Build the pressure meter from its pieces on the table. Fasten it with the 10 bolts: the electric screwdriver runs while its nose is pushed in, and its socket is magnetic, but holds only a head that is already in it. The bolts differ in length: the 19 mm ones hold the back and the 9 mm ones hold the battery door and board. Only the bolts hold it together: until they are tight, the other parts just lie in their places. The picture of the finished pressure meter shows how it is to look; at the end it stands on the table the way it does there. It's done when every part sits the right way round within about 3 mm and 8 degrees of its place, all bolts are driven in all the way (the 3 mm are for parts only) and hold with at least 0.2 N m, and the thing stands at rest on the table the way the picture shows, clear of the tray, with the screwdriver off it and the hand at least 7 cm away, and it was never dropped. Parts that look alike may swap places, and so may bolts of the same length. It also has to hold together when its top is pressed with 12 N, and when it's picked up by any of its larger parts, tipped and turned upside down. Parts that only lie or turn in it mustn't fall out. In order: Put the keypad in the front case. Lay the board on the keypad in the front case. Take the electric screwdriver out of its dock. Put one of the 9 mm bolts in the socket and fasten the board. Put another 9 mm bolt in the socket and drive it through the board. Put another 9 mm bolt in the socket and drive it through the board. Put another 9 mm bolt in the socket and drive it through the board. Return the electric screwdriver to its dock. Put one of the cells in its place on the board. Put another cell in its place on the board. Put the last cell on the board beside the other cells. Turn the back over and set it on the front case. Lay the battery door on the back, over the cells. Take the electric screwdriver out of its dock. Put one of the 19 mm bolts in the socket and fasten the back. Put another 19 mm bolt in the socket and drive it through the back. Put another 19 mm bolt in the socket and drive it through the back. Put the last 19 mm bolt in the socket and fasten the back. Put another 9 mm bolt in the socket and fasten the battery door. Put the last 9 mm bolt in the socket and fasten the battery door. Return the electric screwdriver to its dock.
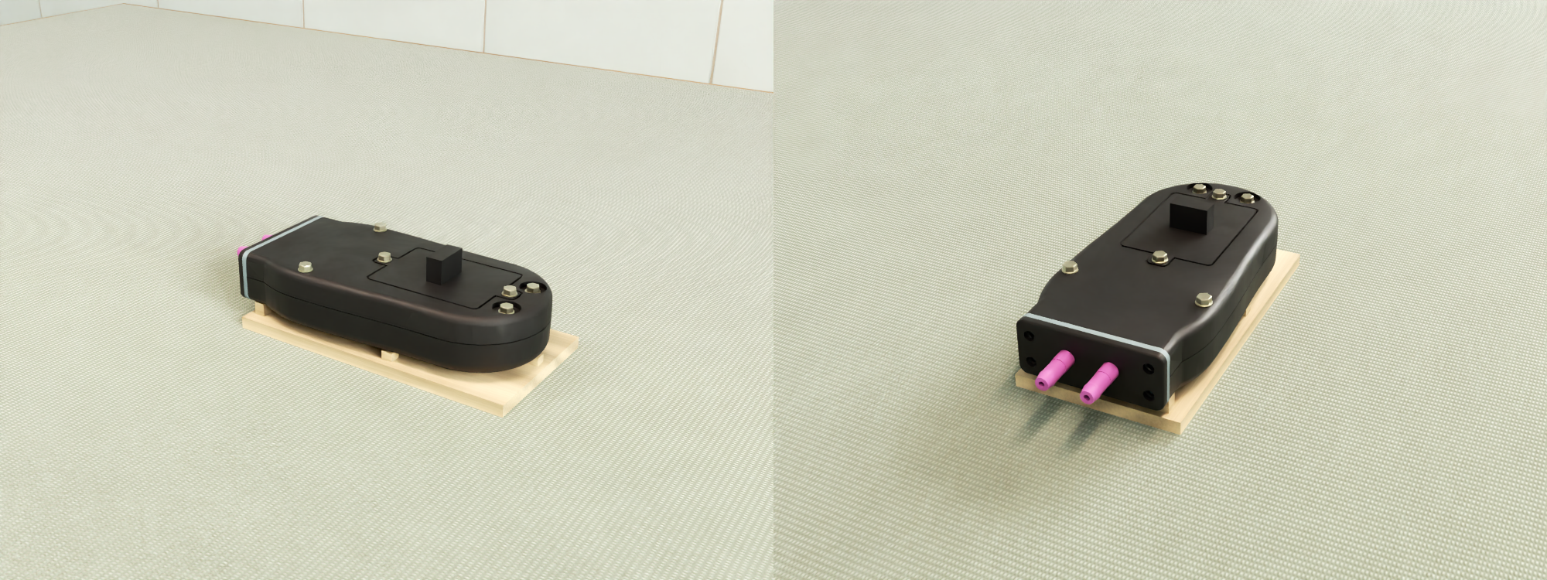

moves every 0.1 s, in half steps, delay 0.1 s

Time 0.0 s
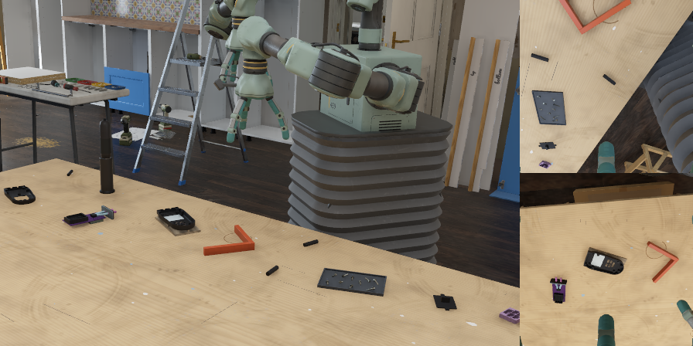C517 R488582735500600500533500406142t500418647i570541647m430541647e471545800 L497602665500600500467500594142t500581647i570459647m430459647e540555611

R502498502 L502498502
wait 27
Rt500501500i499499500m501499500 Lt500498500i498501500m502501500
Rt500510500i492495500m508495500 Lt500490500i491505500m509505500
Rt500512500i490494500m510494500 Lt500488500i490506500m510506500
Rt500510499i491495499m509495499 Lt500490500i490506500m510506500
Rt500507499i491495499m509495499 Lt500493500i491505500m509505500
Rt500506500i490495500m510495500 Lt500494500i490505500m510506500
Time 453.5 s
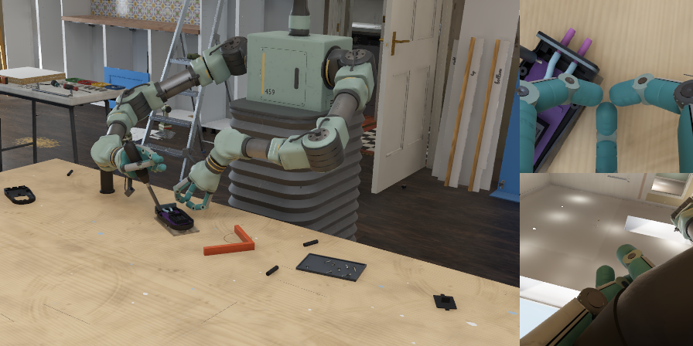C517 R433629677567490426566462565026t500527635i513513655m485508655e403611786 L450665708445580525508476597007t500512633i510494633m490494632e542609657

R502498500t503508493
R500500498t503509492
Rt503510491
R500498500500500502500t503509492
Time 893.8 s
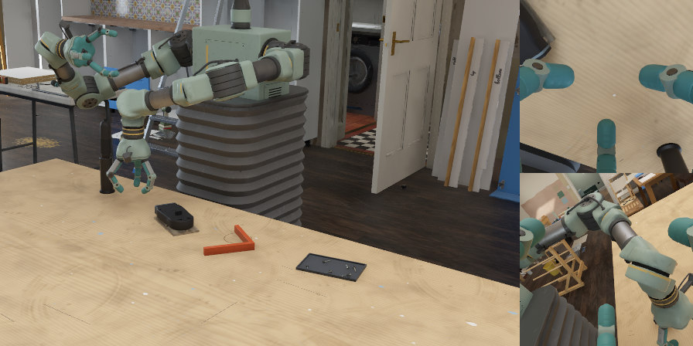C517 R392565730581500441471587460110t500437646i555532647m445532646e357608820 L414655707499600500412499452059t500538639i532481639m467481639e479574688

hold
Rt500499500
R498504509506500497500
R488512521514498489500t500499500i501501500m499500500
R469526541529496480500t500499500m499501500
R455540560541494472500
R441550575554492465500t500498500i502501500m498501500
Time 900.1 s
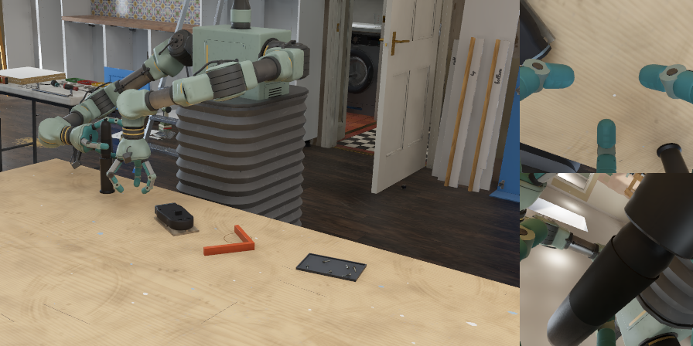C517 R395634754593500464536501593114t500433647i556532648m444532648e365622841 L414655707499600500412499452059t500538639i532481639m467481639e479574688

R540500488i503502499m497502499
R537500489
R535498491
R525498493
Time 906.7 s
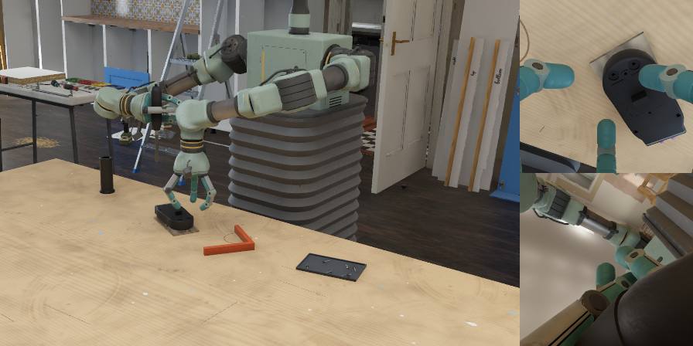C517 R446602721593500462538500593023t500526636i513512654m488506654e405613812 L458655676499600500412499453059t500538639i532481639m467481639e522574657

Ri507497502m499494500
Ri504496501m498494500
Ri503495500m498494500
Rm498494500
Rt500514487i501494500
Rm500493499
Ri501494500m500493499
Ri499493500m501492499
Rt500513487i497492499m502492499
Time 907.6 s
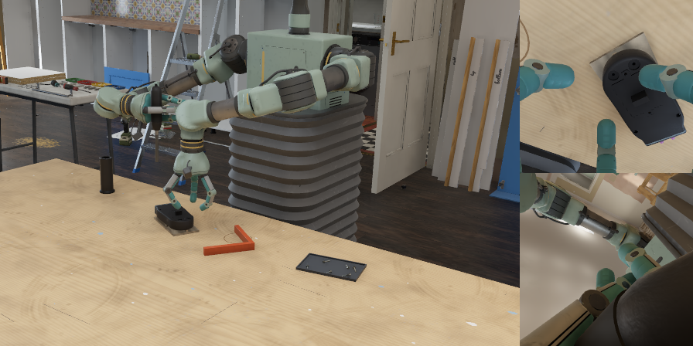C517 R446602721593500462538500593028t500526636i514513655m481510656e405613812 L458655676499600500412499453059t500538639i532481639m467481639e522574657

Rt500513488
hold
Rm504491498
Rt500511490m505491498
Rt500512489i499494499
Ri499495499m503492498
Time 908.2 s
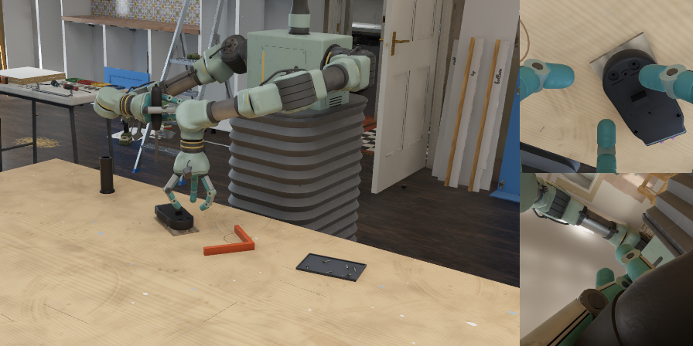C517 R446602721593500462538500593022t500527635i512512655m488506654e405613812 L458655676499600500412499453059t500538639i532481639m467481639e522574657

Rt500511490m504492498
Ri500496500m504492497
Rt500510491i501496500m504492497
hold
Rm504492497
Rm503493498
Ri500496500
Rm501495499
Rm500495500
Ri500496500m500496500
Ri501496500m500496500
Ri501496500m499496500
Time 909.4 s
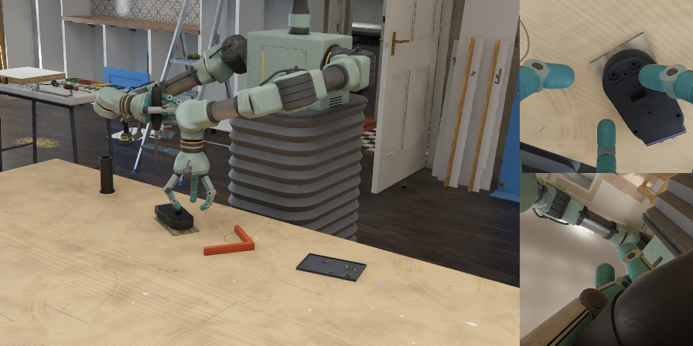C517 R446602721593500462538500593025t500527635i516514657m488506654e405613812 L458655676499600500412499453059t500538639i532481639m467481639e522574657

Ri498495499m499496500
R506496499m498496500 L506496499t500501502i502499502m499499502
R521496492496500499500 L518492490500496500500
R540496484491498496500i499495499 L535488479500492500500t500502503i503499503m498499503
R566496475484498491500i498494498 L560482462500486500500
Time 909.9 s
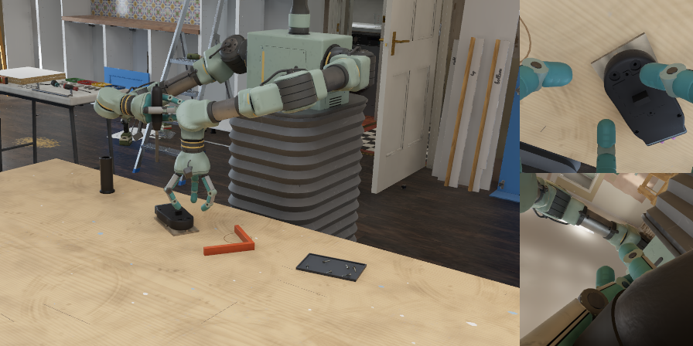C517 R447602720593498462538501593026t500527635i514513656m484508655e406615811 L459655675499600500412499452063t500539641i535480642m466480641e524573656

R587496465477498488500i497494498 L582476449500482500500t500503504i503498504m497498504
R606498457471498485500 L602472437500478500500t500503503
R617500451468498484500 L613470431500476500500t500504503i502498503m497498503
R622500447466498482500 L614468429500474500500t500503502i502499502m498499502
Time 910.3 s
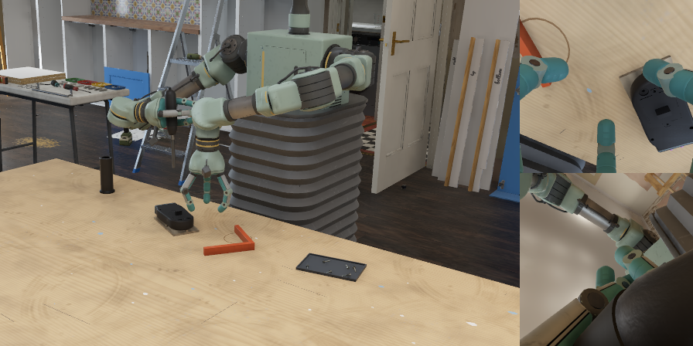C517 R461601714593486465537511592024t500527635i511511654m484508655e411625804 L472651667499600500418499443071t500543645i538478646m462478645e538570649

R626500449466500482500 L614466429500474500500t500505501i503498501m496498501
R629498450466502480500 L614466429500474500500
R629498452466502480500 L616466426500474500500t500504500i503498500m497498500
R629500452466504480500 L618466426500474500500t500503500i503498500m497498500
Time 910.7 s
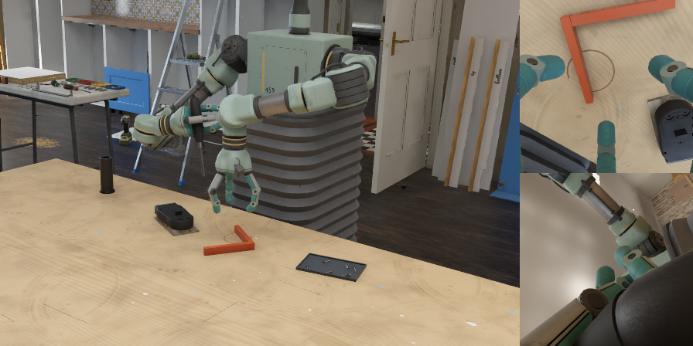C517 R480601706590470469539524589024t500527635i511511654m484508655e424638792 L489647655499600499426498432079t500548646i541476647m459476646e557567644

R627500451468504480500i501496500 L618466426502474498500t500504500i504498500m496498500
R627500451468506480500 L619466430502474498500
R629496450468506480500 L619466432502474498500t500504500i504498500m496498500
R626498449467508478500 L619466432500474500500t500503500
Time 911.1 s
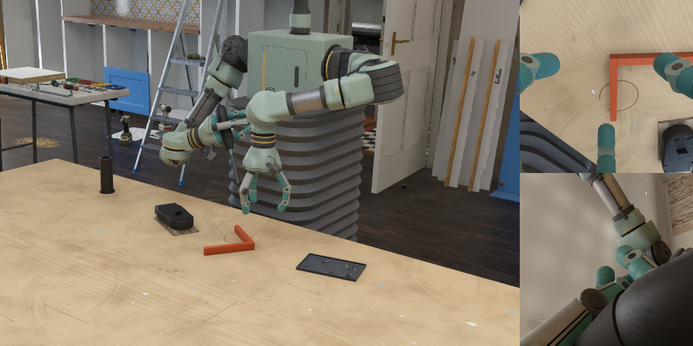C517 R502601698585453474545535582024t500527635i511512654m484508655e441648781 L510641642499600500438499422089t500553646i545474647m454474646e576564643

R619496452469508479500i500495500 L612468437500476500500
R585496465479506486500e583518447 L581478456500482500500
Rm501495500e528500468
R521496494493502497500i500495500e488488480 L520492490500494498500t500502500i502499500m498499500
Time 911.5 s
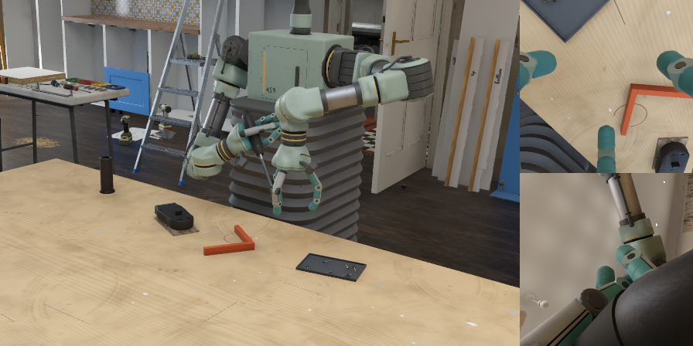C517 R515601692580444478550541577025t500527635i512512655m484508656e457653772 L522638635498600500445499416092t500554646i547473647m453473646e590562645

R536496487491504494500e508492470 L535486481500492498500
R564496475483506487500i500496500e539494452 L562480465500486498500
R568496474484504489500i500495500e533492449 L565480467500486500500
R551496482i501496500e498482458 L548486476
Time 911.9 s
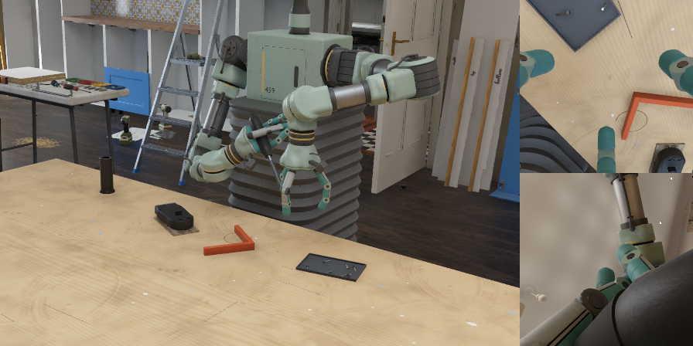C517 R523601689576438481554543572029t500527635i514513656m482510656e460652767 L530636631499600500450500413095t500556646i548472647m452472646e596562647

Ri502496500m504493498e460474471
Ri498494499e442468477
R495496505500502500500e438466477
R516496497495502497500i497494499e473474469 L517492493498496498500t500502500i502499500m498499500
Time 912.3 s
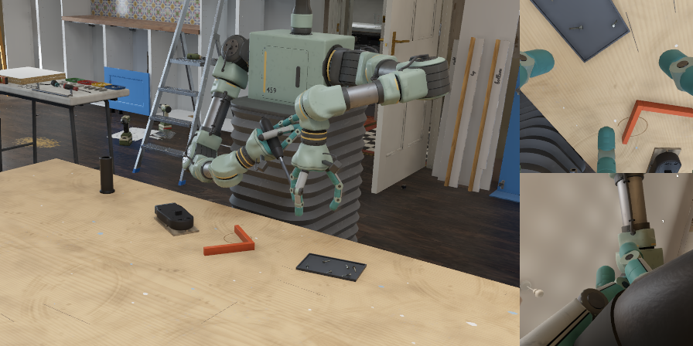C517 R524601688575437481555544572026t500527635i514513656m485508655e454648764 L531636630499600500451500413095t500556646i548472647m452472646e598561647

R553496481486506491500i498494499 L553484469498488500500
R585496467481508485500i499495499 L588476448498480500500
R602494460478510482500e620502436 L609470434500476500500
R595494465480508483500i500495499e608494438 L611468433500476500500
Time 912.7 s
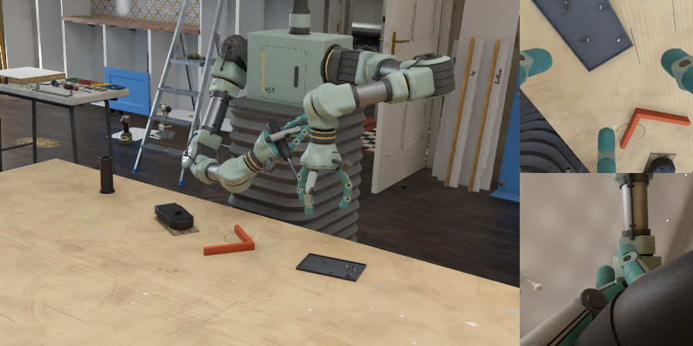C517 R533601684570431484560545566025t500527635i513513656m485508655e462648757 L541633623499600499458499409099t500558646i550471647m450471647e606561650

R574494473483506487500e581486445 L602468439500478498500
R548496484488504490500i501496499 L584472449500480498500
Ri501496499m500495499e528490474 L566476461500484498500
Ri501496498 L546482473
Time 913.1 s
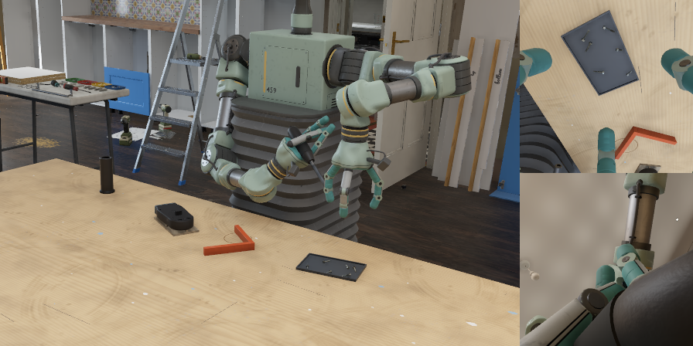C517 R543600680565425488565546561025t500527635i513513656m485508655e473646751 L556629614500600500470500405099t500558646i550471647m450471647e613561654

L526488487500494500500
Ri502496498
Ri501496497
Ri503497498
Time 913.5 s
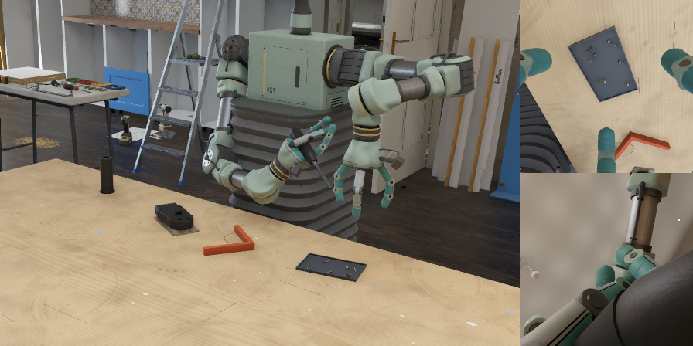C517 R543600680565425488565546561023t500527635i511511653m486507655e473646750 L559629612500600500471500404099t500558646i550471647m450471647e615561655

Ri503497499
Ri503497501
hold
Rm500496500
Ri501497501
Rm500496500
hold
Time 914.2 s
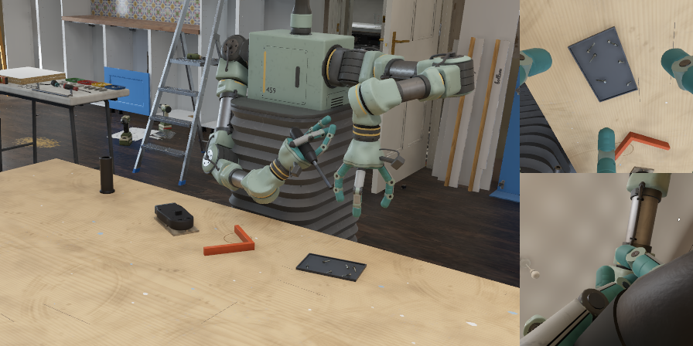C517 R543600680565425488565546561026t500527635i513512654m483509656e473646750 L559628612500600500471500404099t500558646i550471647m450471647e615561655

Ri500497501m500496499
Ri499496500m500496500
Ri497496500m501496499
Ri499496500m502495499
Ri499496500m502495499
Ri500497500m502495499
Ri500497500
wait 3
Ri498496499
hold
Ri498495499
Ri498495500m502495498
hold
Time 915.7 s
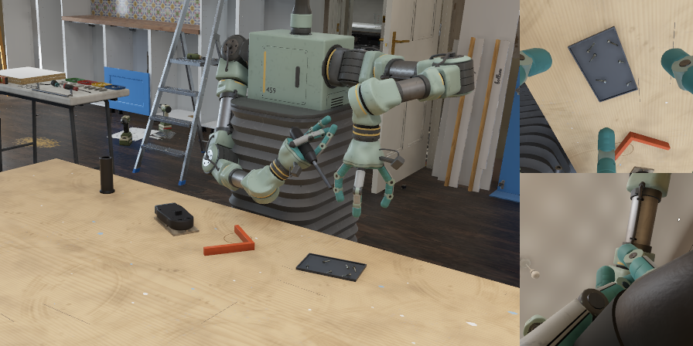C517 R543600680565425488565546561026t500527635i513513655m485508656e473646750 L559628612500600500471500404099t500558646i550471647m450471647e615561655

hold
Ri499495499m503494498
Ri497494499
Rm502495499
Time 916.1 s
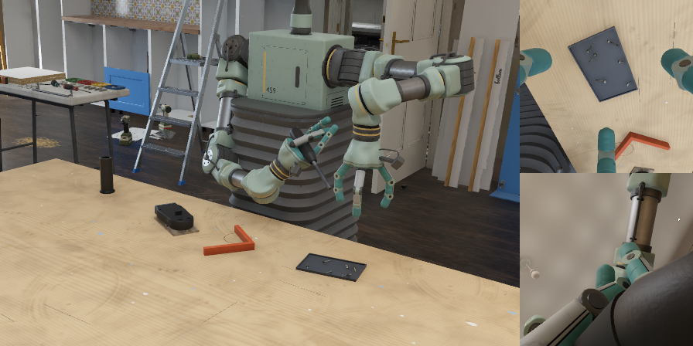C517 R543600680565425488565546561025t500527635i515514656m488506654e473646750 L559628612500600500471500404099t500558646i550471647m450471647e615561655

hold
Rm500496500
hold
Rm500496500
Ri497494498m499496500
Rm498497500
Ri497494498m497497501
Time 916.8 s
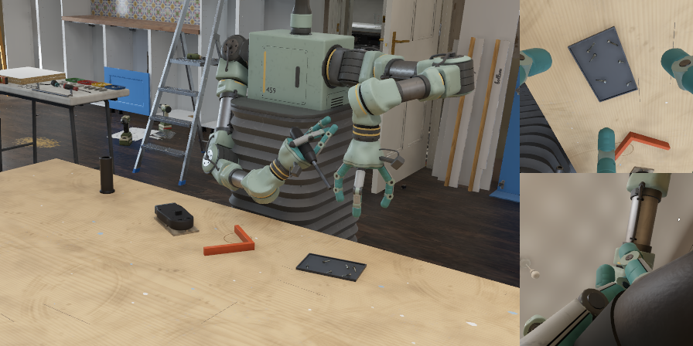C517 R543600680565425488565546561025t500527635i512513656m486508655e473646750 L559628612500600500471500404099t500558646i550471647m450471647e615561655

Ri497494498
Ri500495498
Rm499496500
Rm501495499
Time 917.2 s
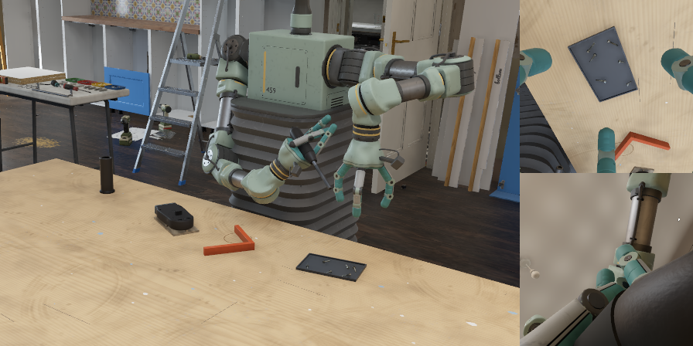C517 R543600680565425488565546561028t500527635i511511655m480511657e473646750 L559628612500600500471500404099t500558646i550471647m450471647e615561655

Ri501496498
Ri499495497m503494499
Ri501496499m503494499
Ri503498500
Ri505499501m503493498
Ri502497501
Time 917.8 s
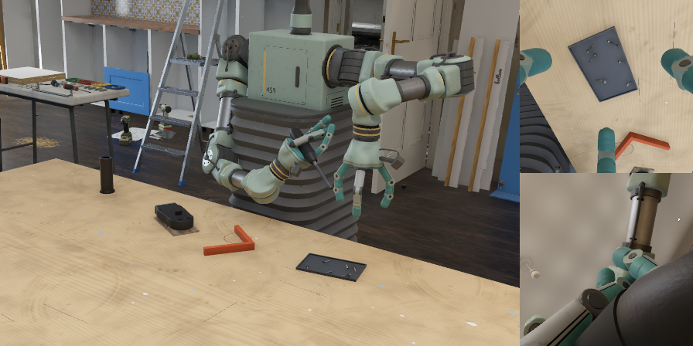C517 R543600680565425488565546561025t500527635i510510652m482510657e473646750 L559628612500600500471500404099t500558646i550471647m450471647e615561655

Ri503498502m501494498
Ri501497501m501494498
hold
Ri501497500m503494498
hold
Ri501497501
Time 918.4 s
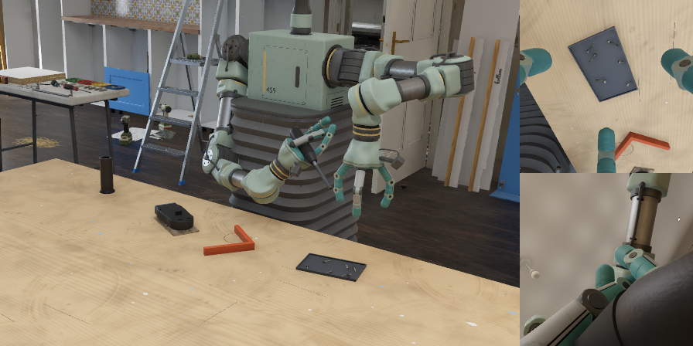C517 R543600680565425488565546561022t500527635i513512655m489505653e473646750 L559628612500600500471500404099t500558646i550471647m450471647e615561655

hold
Ri500497500m500497500
Ri500497500
hold
Rm499497500
Ri500497500
Rm499497500
Rm498497500
Rm498497501
Ri499495500
Rm498497500
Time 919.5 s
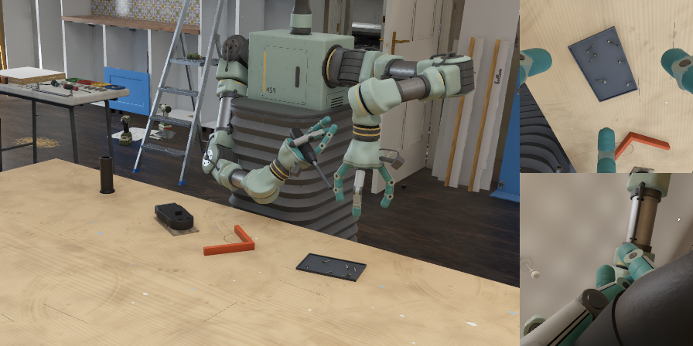C517 R543600680565425488565546561027t500527635i514513656m484509656e473646750 L559628612500600500471500404099t500558646i550471647m450471647e615561655

Ri499495500
Ri496494499m504493498
Ri494492498m506492498
Ri494492498m500495499
